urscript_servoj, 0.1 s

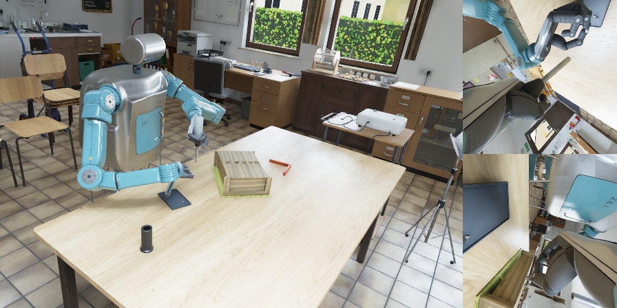R joints 21 33 -24 106 103 -72 -138, 410 -75 127, 49 74 -46, -80 59 10, 0, tips 18 39 106, 20 51 107, 6 45 66. L joints 72 14 -71 119 24 -63 -45, 493 -103 305, 94 -20 -27, 27 92 28, 0, tips 36 -63 103, 19 -34 72, 5 -35 71. Torso joints 289. Base. Camera 1003 -1303 841, -30 87 -40, 93 36 10
servoj([0.3692, 0.5843, -0.4203, 1.8517, 1.7976, -1.2557, -2.4107]) # right
rq_move(255) # right
set_thumb([0.018, 0.039, 0.106]) # right
set_index([0.020, 0.051, 0.107]) # right
set_middle([0.006, 0.045, 0.066]) # right
servoj([1.2520, 0.2491, -1.2306, 2.0726, 0.4164, -1.1026, -0.7909]) # left
rq_move(255) # left
set_thumb([0.036, -0.063, 0.103]) # left
set_index([0.019, -0.034, 0.072]) # left
set_middle([0.005, -0.035, 0.071]) # left
set_torso([0.289])
set_base([0.000, 0.000, 0.0000])

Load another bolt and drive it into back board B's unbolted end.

servoj([0.3473, 0.5563, -0.3485, 1.8420, 1.8583, -1.2413, -2.5652]) # right
set_thumb([0.018, 0.041, 0.105]) # right
set_index([0.020, 0.050, 0.107]) # right
servoj([1.2540, 0.2489, -1.2287, 2.0704, 0.4254, -1.1038, -0.7912]) # left
set_thumb([0.034, -0.065, 0.102]) # left
set_index([0.021, -0.044, 0.057]) # left
set_middle([0.006, -0.043, 0.055]) # left
set_base([0.000, 0.000, 0.0002])
